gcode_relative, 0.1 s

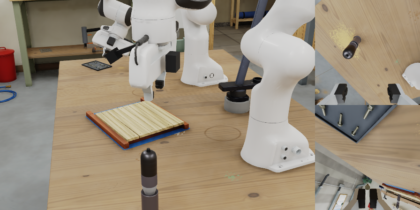R 461 -603 86, 52 50 -69, -85 40 -35, 6. L 438 542 330, 0 0 -100, -50 -86 0, 60. Camera 587 1299 625, -18 -90 -40, -98 21 -2

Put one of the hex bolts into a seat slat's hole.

T1 G91 G1 X-5.6 Y22.2 Z0.8 A-2.5 B-1.7 C5.1 S0.0
